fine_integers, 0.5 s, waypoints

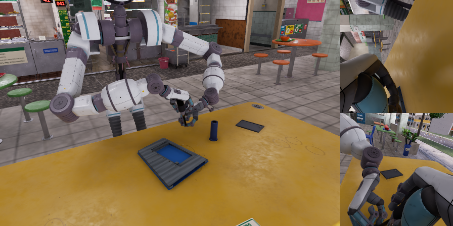R 481 195 937, -27 27 -93, 43 89 13, 21, tips 21 32 152, 34 69 154, 8 78 154. L 458 229 809, 59 -59 -55, 71 71 0, 0, tips 24 -51 133, 28 -66 136, 9 -55 81. Base. Camera 1529 -368 1458, -83 38 -42, 43 90 -3
48148,19522,93718,-5904,-27364,-2987,2052,2111,3231,15210,3402,6874,15356,806,7774,15420,45796,22929,80937,8354,20180,-4523,0,2431,-5108,13317,2760,-6622,13551,908,-5486,8121,0,0,0

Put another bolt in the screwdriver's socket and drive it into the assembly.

48476,19059,95529,-5899,-27375,-2954,569,2116,6112,14230,3312,6568,15214,675,5639,14330,45739,22972,80897,8363,20189,-4516,0,2449,-5379,13167,2851,-6388,13349,905,-5484,8132,10,5,-2
